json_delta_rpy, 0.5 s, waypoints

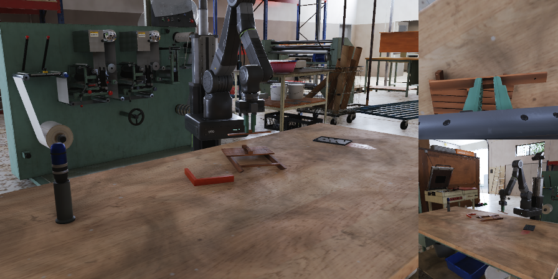R 449 7 92, 0 0 -100, -1 100 0, 17. Base. Camera 1902 -624 420, -93 29 -23, 30 95 -1

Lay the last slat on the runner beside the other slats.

{"arm": {"position": {"x": 1.6, "y": -37.4, "z": -26.0}, "rotation": {"roll": -0.4, "pitch": -0.2, "yaw": -8.3}, "grip": 0.00}}
